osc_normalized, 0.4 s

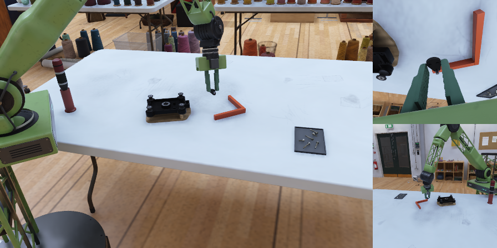R 784 -10 74, -10 -30 -95, 99 -9 -7, 23. Base. Camera 283 -1081 653, 29 80 -52, 93 -37 -7

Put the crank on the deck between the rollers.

[-0.103, 0.022, 0.080, -0.012, -0.006, -0.028, 1.00, 0.000, 0.000, 0.000]
